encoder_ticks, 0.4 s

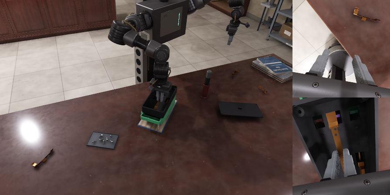R joints 118 54 -132 99 -69 15 15, 498 -451 115, -2 3 -100, -90 -44 0, 10. L joints 131 41 -126 122 -68 21 6, 449 300 211, 0 0 -100, 34 -94 0, 50. Torso joints 654. Base. Camera 1166 -1140 922, -58 51 -64, 66 75 0
3386,2659,549,3169,1265,2216,2224,10,3533,2512,614,3440,1276,2289,2119,50,654,0,0,2048

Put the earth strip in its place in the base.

3384,2667,549,3183,1267,2201,2235,0,3533,2512,614,3440,1276,2289,2119,50,654,0,0,2048
